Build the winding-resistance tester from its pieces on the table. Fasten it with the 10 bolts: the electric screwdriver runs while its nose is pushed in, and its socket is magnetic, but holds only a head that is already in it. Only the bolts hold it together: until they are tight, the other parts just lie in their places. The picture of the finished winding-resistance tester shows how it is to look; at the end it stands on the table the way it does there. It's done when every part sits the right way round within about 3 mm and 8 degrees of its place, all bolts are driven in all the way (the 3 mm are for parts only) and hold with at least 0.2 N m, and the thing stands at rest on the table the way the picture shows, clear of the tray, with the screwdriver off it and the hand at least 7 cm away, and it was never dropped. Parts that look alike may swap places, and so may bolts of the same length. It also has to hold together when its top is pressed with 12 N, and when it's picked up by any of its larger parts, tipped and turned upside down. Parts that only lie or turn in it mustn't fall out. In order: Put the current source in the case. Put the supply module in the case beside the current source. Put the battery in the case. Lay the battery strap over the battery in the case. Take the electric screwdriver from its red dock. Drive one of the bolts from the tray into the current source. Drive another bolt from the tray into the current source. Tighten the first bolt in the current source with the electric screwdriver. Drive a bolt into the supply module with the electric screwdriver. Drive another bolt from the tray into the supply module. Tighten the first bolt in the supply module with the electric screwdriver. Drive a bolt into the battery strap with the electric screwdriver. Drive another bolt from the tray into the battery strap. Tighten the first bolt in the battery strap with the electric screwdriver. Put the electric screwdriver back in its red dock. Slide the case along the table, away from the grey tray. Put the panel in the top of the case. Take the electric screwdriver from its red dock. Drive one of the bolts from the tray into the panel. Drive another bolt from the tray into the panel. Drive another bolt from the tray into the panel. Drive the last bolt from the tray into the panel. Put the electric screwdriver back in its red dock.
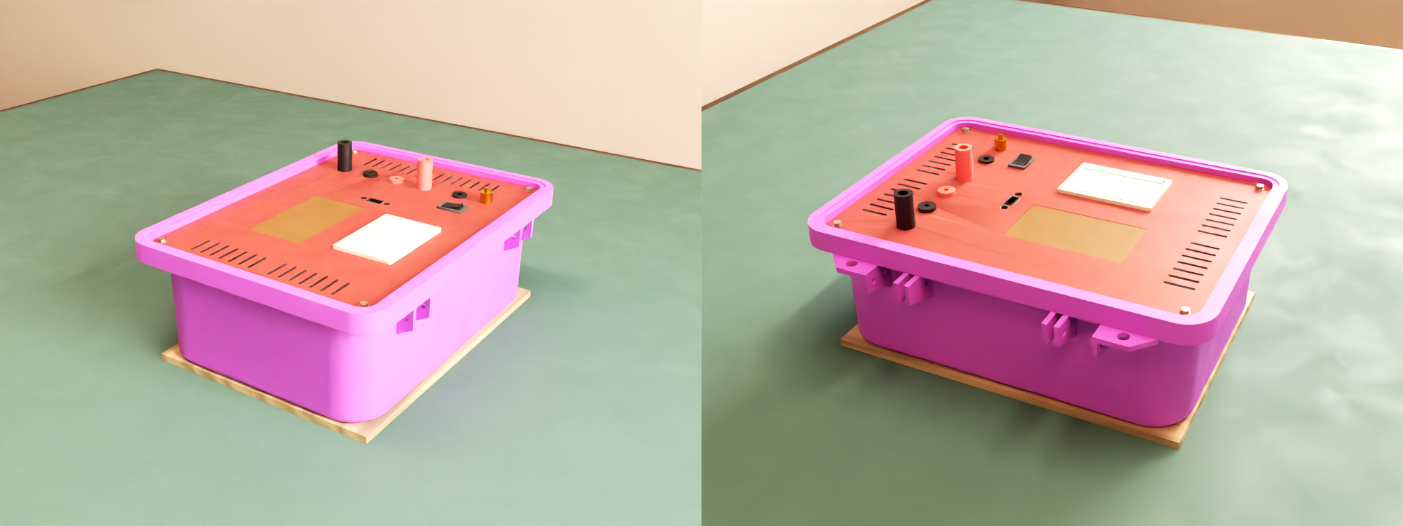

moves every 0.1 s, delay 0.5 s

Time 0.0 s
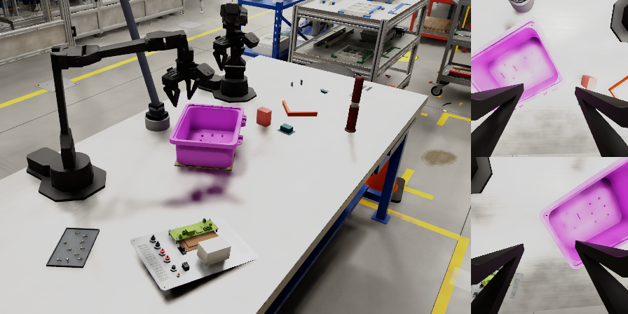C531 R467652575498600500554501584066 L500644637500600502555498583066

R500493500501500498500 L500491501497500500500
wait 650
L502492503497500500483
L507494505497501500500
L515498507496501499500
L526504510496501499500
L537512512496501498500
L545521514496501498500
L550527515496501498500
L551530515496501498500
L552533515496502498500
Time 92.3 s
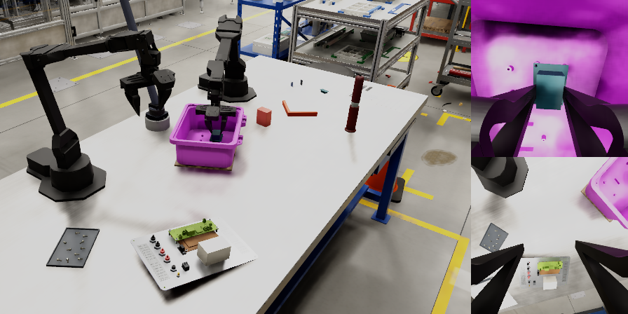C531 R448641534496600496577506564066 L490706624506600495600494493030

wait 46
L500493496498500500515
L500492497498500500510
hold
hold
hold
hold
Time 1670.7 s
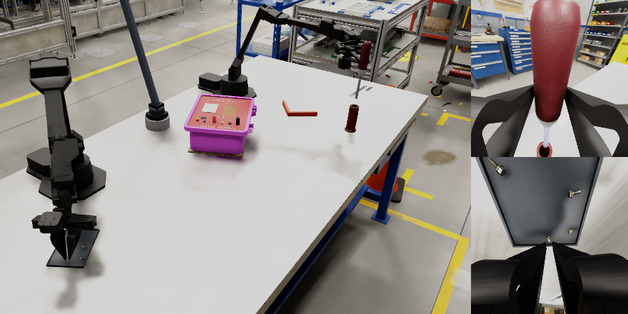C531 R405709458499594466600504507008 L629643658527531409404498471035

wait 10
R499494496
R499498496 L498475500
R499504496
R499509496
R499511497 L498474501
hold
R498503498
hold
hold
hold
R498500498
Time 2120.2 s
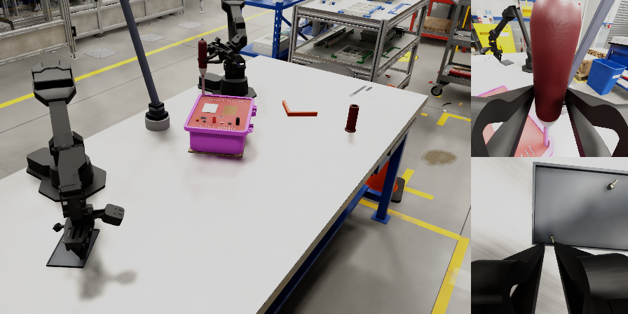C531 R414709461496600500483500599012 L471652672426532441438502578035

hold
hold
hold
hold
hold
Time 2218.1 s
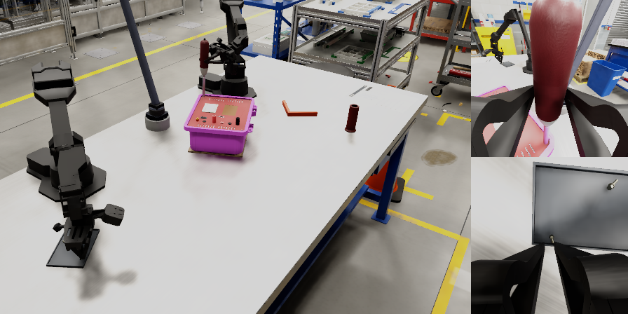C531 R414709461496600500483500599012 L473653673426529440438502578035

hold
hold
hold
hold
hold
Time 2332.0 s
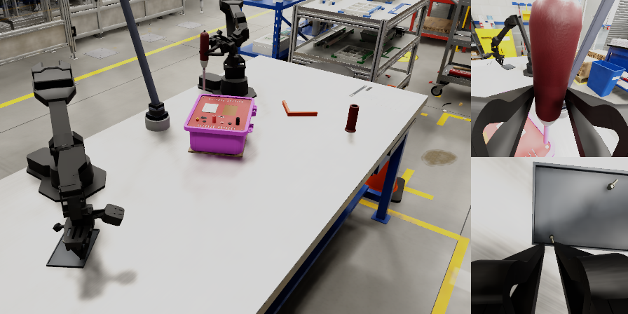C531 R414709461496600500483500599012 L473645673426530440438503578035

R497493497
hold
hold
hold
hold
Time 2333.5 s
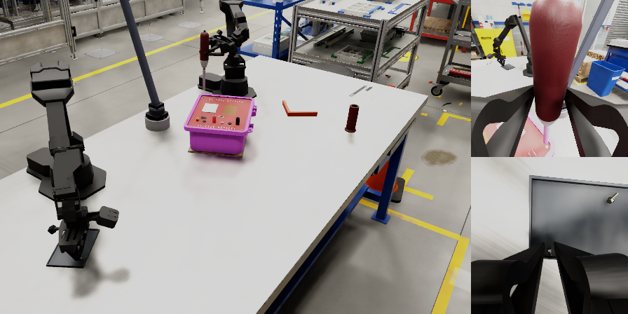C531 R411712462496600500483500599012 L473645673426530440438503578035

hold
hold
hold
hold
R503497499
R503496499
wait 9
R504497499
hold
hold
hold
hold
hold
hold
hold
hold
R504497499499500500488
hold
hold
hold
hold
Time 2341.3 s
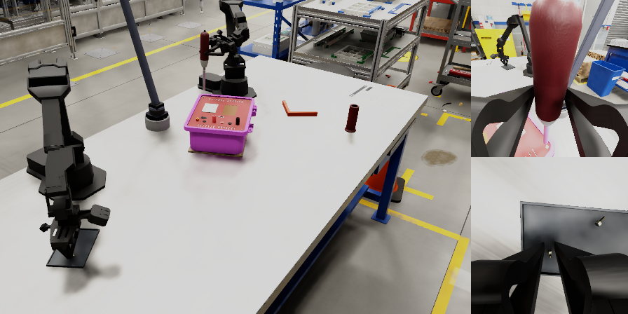C531 R404713464496600499483500599013 L473645673426530440438503578035

R515483495497489499500
R513484496497491499500
hold
hold
hold
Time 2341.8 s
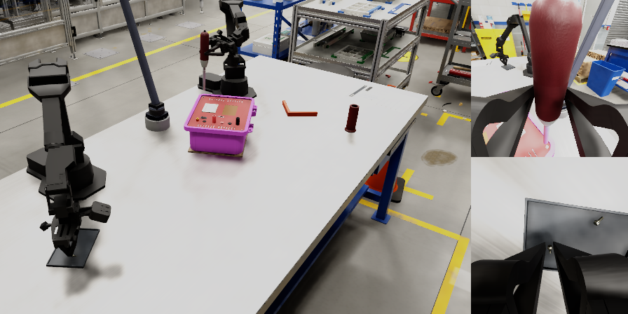C531 R406711464496600499476500597010 L473645673426530440438503578035

R505487493496498498500
hold
hold
hold
hold
hold
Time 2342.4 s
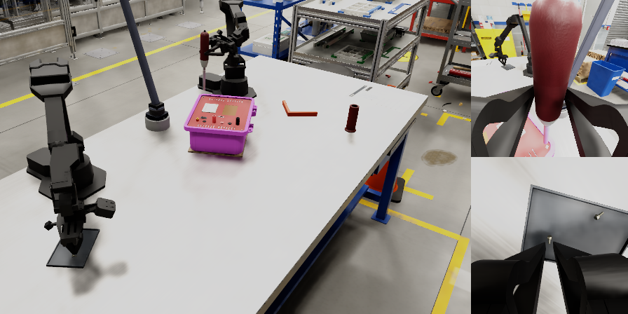C531 R408709465496600500468498595010 L473645673426530440438503578035

hold
hold
hold
hold
hold
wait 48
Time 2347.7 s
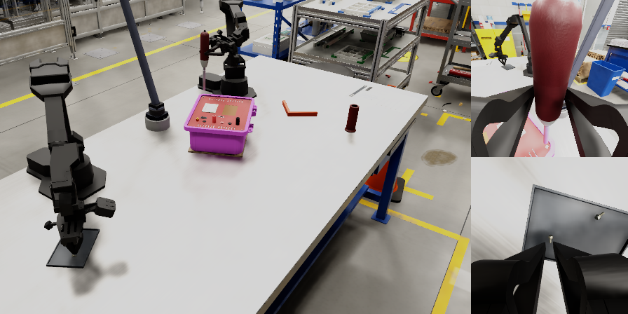C531 R408709464496600500467499594010 L473645673426530440438503578035

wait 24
R504490495
R503495495 L500488499
R501501496
R500506498
R498510501
R497511501
R497509500
hold
R498502498
hold
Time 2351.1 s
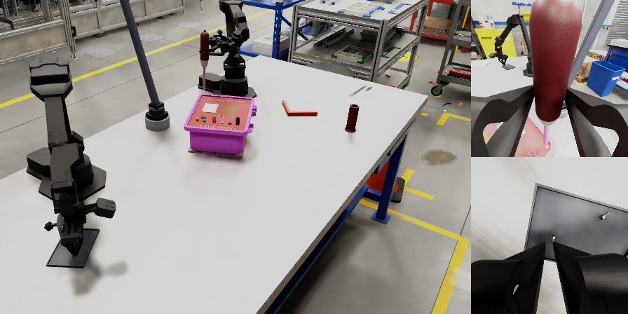C531 R409710464497600497467501594010 L473645673426530440438503578035

hold
L500488500
hold
hold
hold
hold
R498499499
R498497499
R498496499
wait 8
R498497499
R498498499
hold
hold
hold
hold
hold
hold
hold
R498498499499500500490
hold
hold
hold
hold
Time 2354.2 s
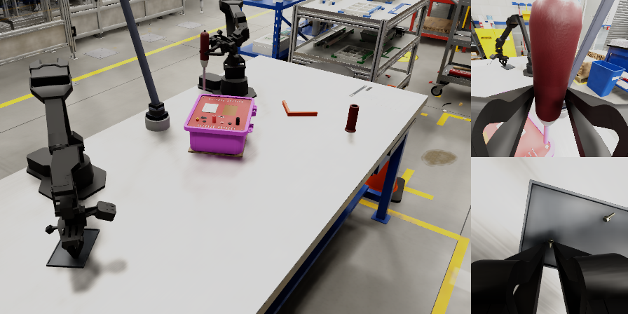C531 R408713464497600497466502594010 L473645673426530440438503578035

hold
hold
hold
hold
hold
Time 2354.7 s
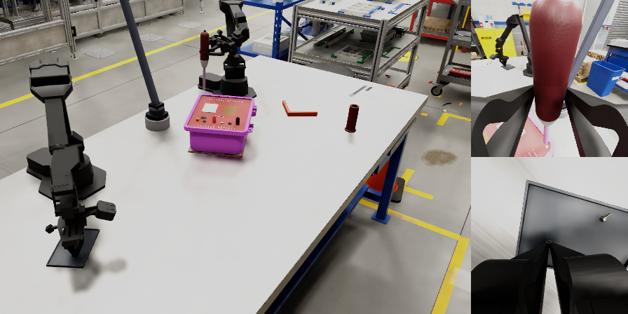C531 R408713465497600498466501594002 L473645673426530440438503578035

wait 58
L500488499
hold
hold
hold
hold
hold
hold
hold
hold
hold
hold
hold
hold
hold
hold
hold
hold
hold
hold
R501493494498501499500 L500484497
R503485492497501498500 L501480494
R508480495498504497500 L502472486496499502500
R515475501499508495500 L502466475495498503500
R526475513502516492500 L504465462495498504500
R537479527506522490500 L505467450495497504500
R547482538510528488500 L507472440495497505500
R552484546514531487500 L507476434496496505500
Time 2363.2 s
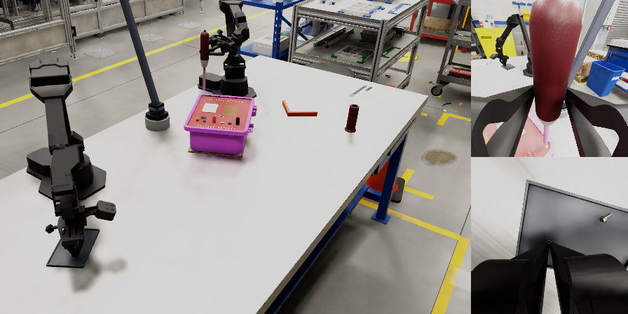C531 R408713465497600498466501594002 L473644673426530440438503578035

R554485550517533487500 L508480431496495505500
R553484552518533488500 L509482430496495505500
R552484553520533489500 L509484430495495505500
R550484554521532491500 L509485431494495504500
R549484555523532493500 L508486431493495504500
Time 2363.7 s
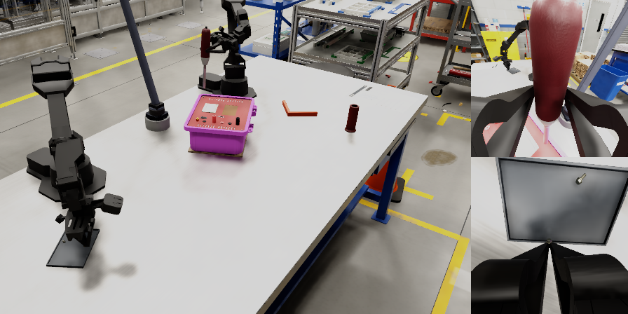C531 R417708472505600505489496599002 L475638659427527437435502576035

R549484557525531495500 L506486430492495504500
R548486559527529498500 L505487430492495504500
R546489561529528501500 L505487432491495504500
R542491562531526504500 L505489433491495504500
R539492564532525506500 L505491433491495503500
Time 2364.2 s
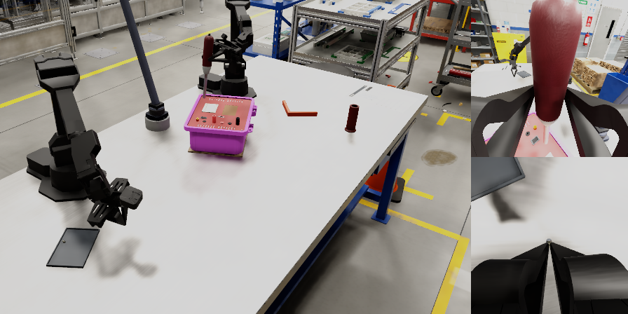C531 R437705491526594523532469590002 L479637632430524432430499572035

R535491565533524509500 L506493437491495503500
R533489567533523511500 L505494443491495503500
R531489568533521513500 L503492454492496503500
R529489568533520514500 L501488466494497503500
R527488569532518517500 L499483478
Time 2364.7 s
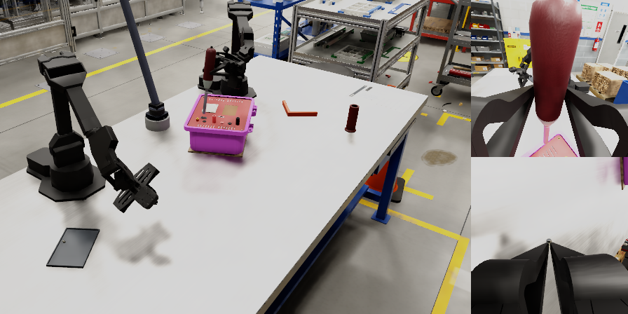C531 R455702512541581542562442552002 L481640606434518427425500567035

R524487570532517519500
R521487571532515520500
R517488572532514522500
R514487568531512522500 L498473501
R511487563529511521500 L499471503
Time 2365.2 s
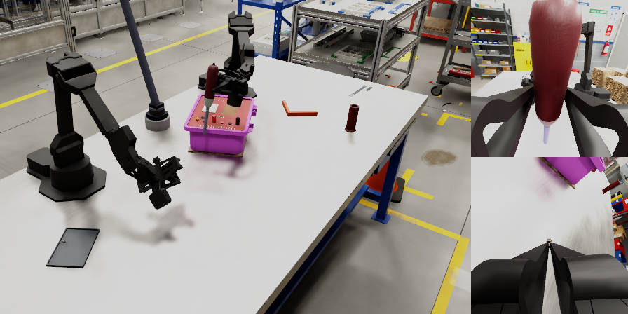C531 R469699537547564560580440501002 L483647584439514422421500562035

R510481552523508516500 L499470504494500501500
R510475540517506510500
R509474526511504505500
R508477514505502501500
R508479505 L499470504
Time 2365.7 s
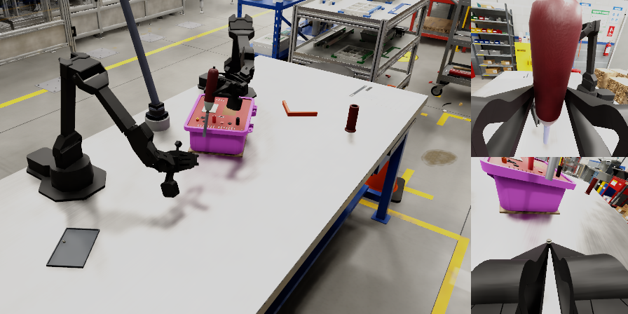C531 R478696563547547575588473462002 L483648581440513421421499561035

hold
hold
hold
hold
hold
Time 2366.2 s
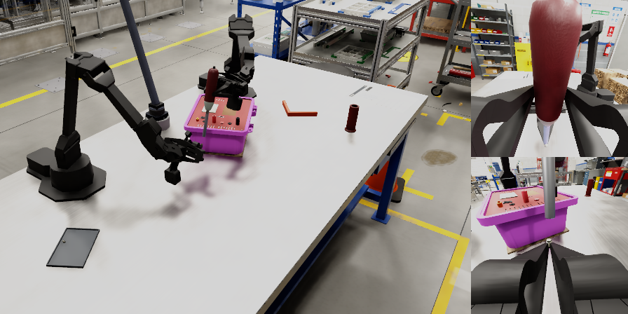C531 R481691578546537581587499451002 L483648581440513421421499561035

hold
hold
hold
hold
R504487501500500496500
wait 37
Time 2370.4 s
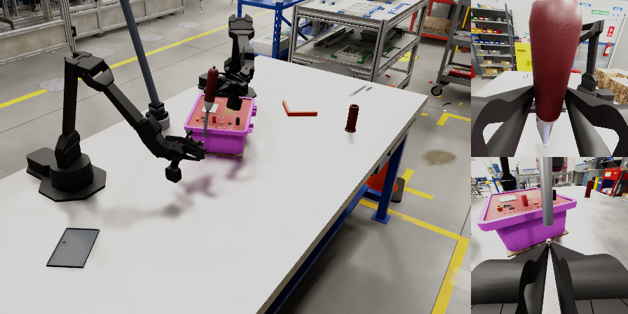C531 R481690578546537581587499451002 L483648581440513421421499561035

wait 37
R504486502 L499472503
R505482502 L499475503495500500500
R506478503 L499478502496500500500
R506475504 L500480502
R506477504 L500481502
R505480504 L500480502497500501500
hold
hold
L500479502496500501500
hold
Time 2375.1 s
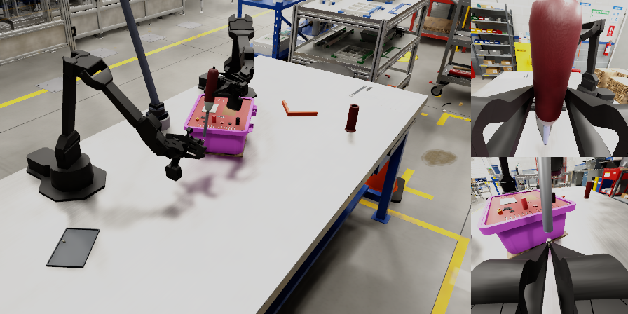C531 R482688579546537580587500450002 L483648582440513421421500561035

hold
hold
hold
R504489502
R504492503
hold
R504493503
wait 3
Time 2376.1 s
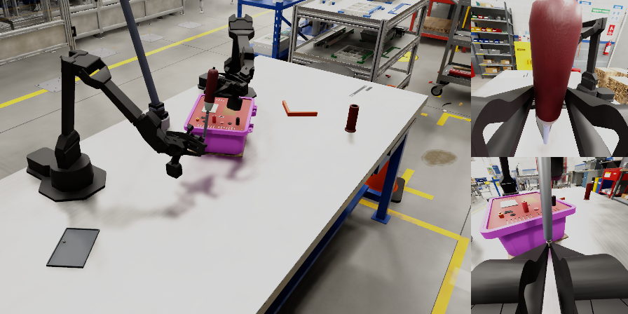C531 R482686579546537580587499450002 L483648582440514422421500561035

hold
hold
hold
hold
R503493504
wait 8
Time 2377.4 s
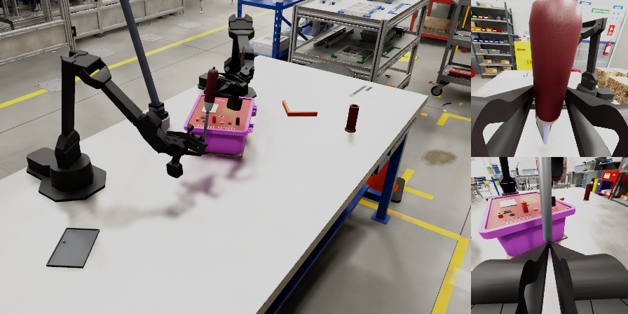C531 R482686579547537580587498450002 L483648582440514422421499561035

hold
hold
hold
R503492504
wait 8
R503491503
R504488503
R504485502
R504482502
R505479502
R505476501
R506474501
hold
hold
hold
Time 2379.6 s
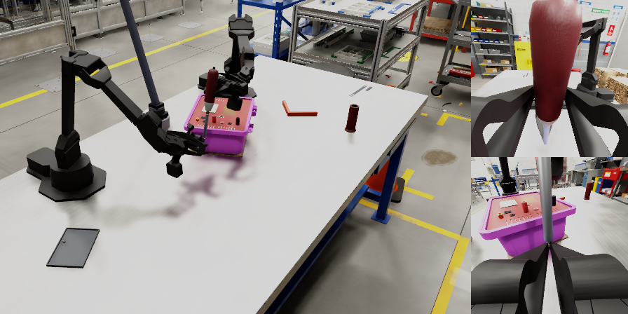C531 R482686580546538580587500450002 L483648582440514422421499561035

hold
hold
hold
hold
hold
hold
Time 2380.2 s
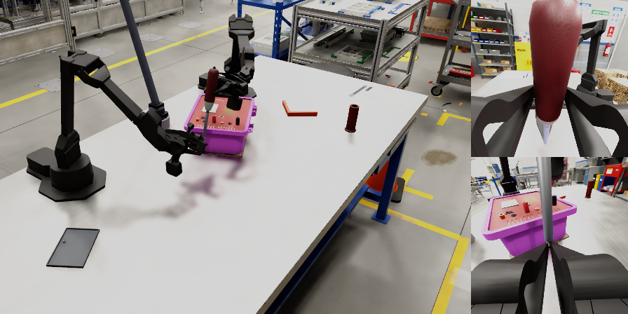C531 R482686579545539580587501451002 L483648582439513422421499561035

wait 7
L499481502
hold
hold
hold
hold
hold
R507476501
R507474502
R507473502
R507471502
R507470502
R507469503
R508469503
hold
hold
hold
hold
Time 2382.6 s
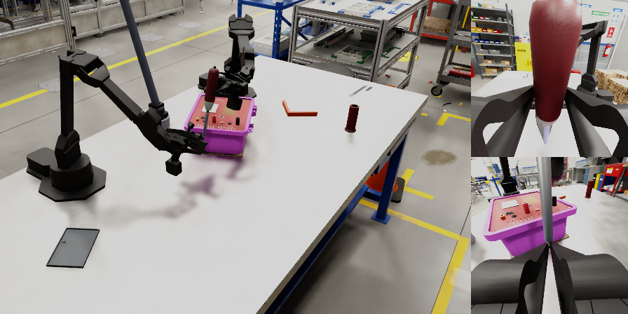C531 R482685579545540580587501451002 L483648582439513421421498561035

hold
hold
hold
hold
hold
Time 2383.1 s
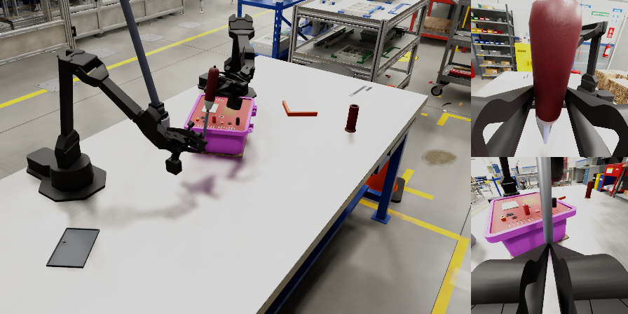C531 R482684579545540580587501451002 L483647582440512421421499561035

hold
hold
hold
hold
hold
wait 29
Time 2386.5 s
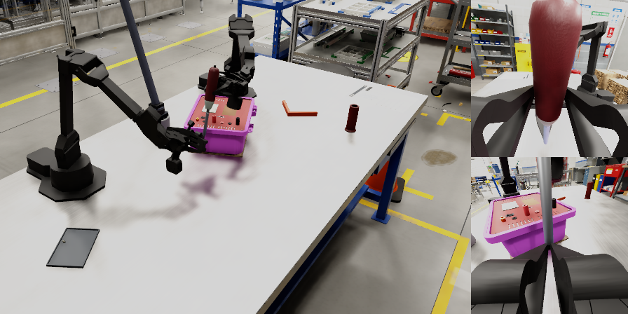C531 R482684579545540580587501451002 L484647582440512421421499561035

hold
hold
hold
hold
hold
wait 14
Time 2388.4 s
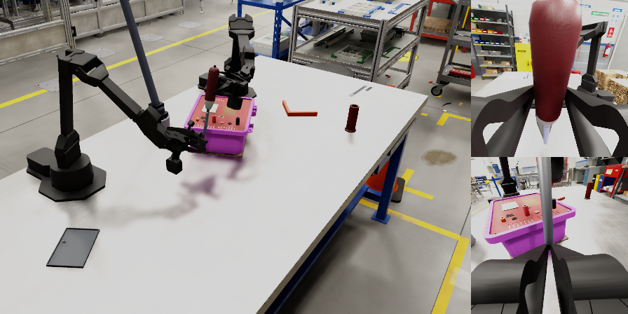C531 R482684579545540580587500451002 L484647582440512421421499561035

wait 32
R505476504502500494517
R505480503502500495500
R504488501501500497500
R504491499
hold
hold
hold
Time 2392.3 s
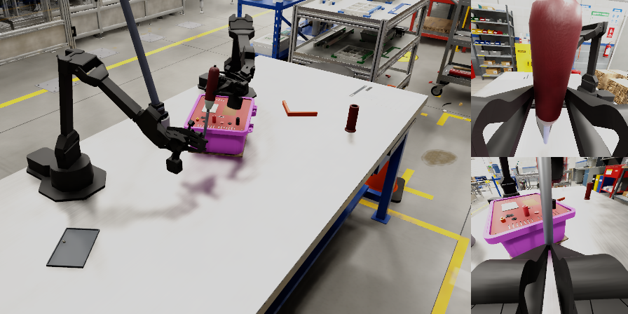C531 R482683579545540580587500451006 L484647582440512421420499561035

hold
hold
hold
hold
hold
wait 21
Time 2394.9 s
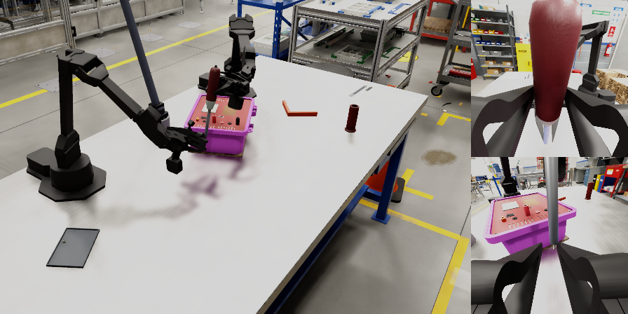C531 R482684580545540580587500451018 L485647581440513421420500560035

hold
hold
hold
hold
hold
hold
hold
hold
hold
hold
hold
hold
hold
hold
hold
hold
hold
hold
hold
hold
hold
hold
hold
hold
hold
hold
hold
hold
hold
hold
hold
hold
hold
R504490499
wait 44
L495483502
R501489497 L497481502
R498487494 L499477502496500501500
R495484488500500498500
R491483482 L500475502495500501500
R489484472499502500500 L501469505494500501500
R486488464497504501494 L503463510
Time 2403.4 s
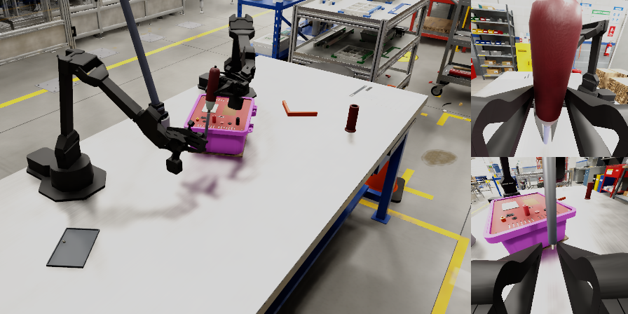C531 R482684579545540580587500451018 L484647581440513421420500560035

R484493454495508504500 L507459518494499500500
R482498447493511507500 L512455528495499500500
R480503441491513510500 L518451541496498499500
R479507438490515511500 L522452552497498499500
R477509437490516512500 L525457560499497498500
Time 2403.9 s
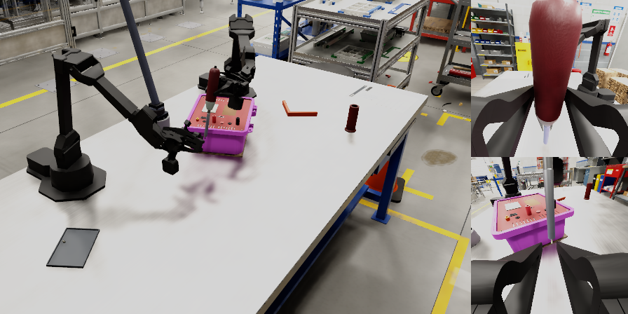C531 R479682574545540580587501451018 L484647582440513421420500561035

R475510437490516512500 L525462564500497498500
R471510438490517513500 L525467566501497498500
R468511439490517514500 L523470566501496498500
R465511442490518515500 L523474567501496498500
R464511444490518515500 L523477566500495498500
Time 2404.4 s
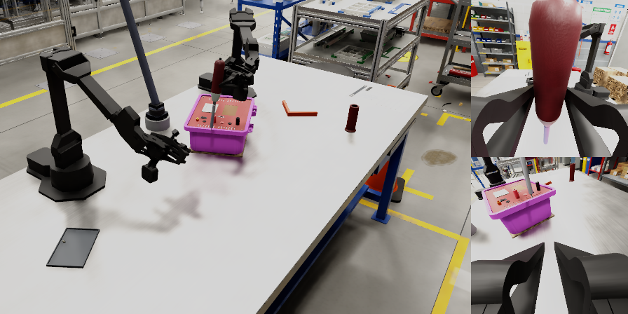C531 R471684553549554568578508438013 L489643592441516421420499560035

R461511446490518515500 L523480566500494498500
R460511447490518515500 L523482565500493498500
R457511448491518515500 L522484564500491497500
R454510448491518516500 L522488564499490497500
R452510450491519516500 L522492564499489496500
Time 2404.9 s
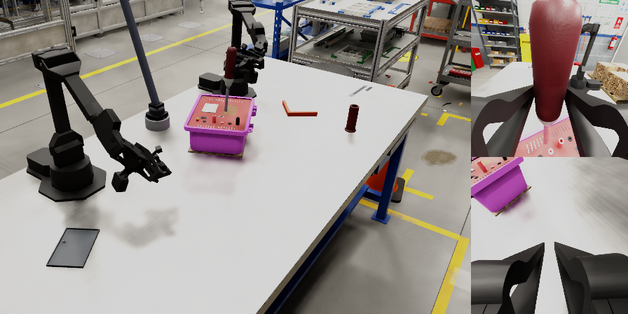C531 R458691531549571550559515421013 L500639615445524420417498556035

R451510452491519517500 L523496564500488497500
R450510452491519517500 L522500561501488497500
R449511451491519517500 L520504556501488498500
R447512450491519517500 L515508545500490498500
R446512451491518517500 L511511534499491499500
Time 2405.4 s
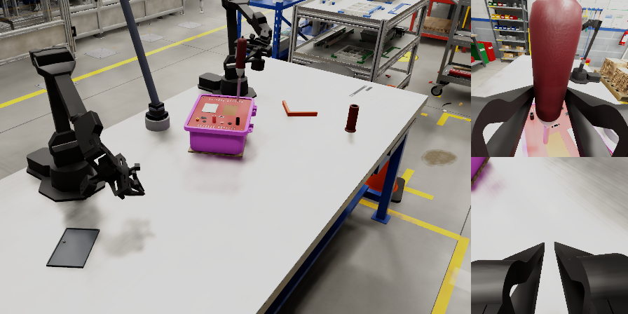C531 R441697512540586531534518408013 L510639639455530416412499547035

R446512453491518517500 L507510521499494500500
R445512455491517517500 L505508511
R447510459491516516500 L503502504
R451508463491515515500 L501497501
R461505469493512512500
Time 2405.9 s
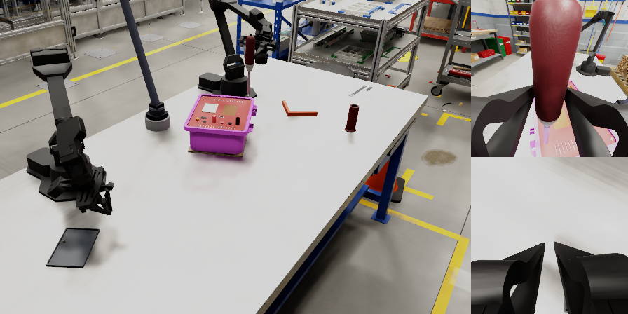C531 R420703495523596515505515401013 L519643660469535411406500533035

R471503475494508509500
R482500482496505506500
hold
hold
hold
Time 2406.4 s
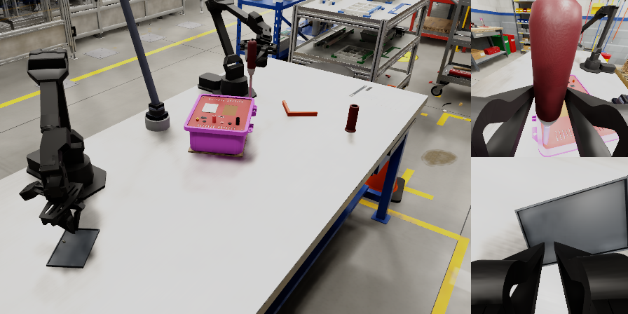C531 R399708483503600504480505402013 L521648664472536411404500530035

hold
hold
hold
hold
hold
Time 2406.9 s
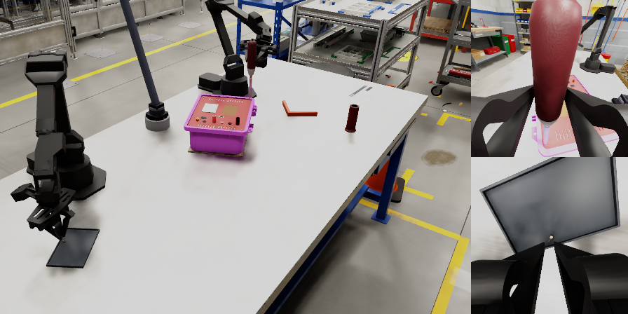C531 R393710479495600502475501403013 L521648664472536411404500530035

hold
hold
hold
hold
hold
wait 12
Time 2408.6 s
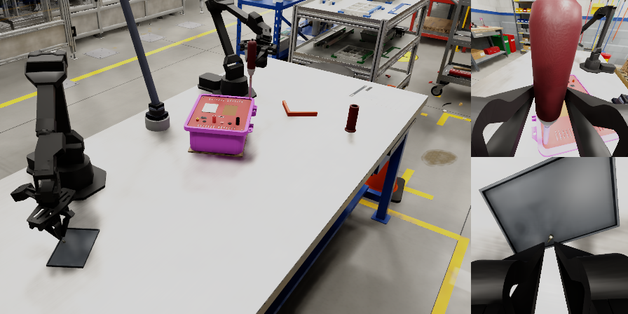C531 R393710479495600502475501403013 L521649664472536411404500530035

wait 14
R500496494
hold
hold
hold
hold
hold
hold
hold
hold
hold
hold
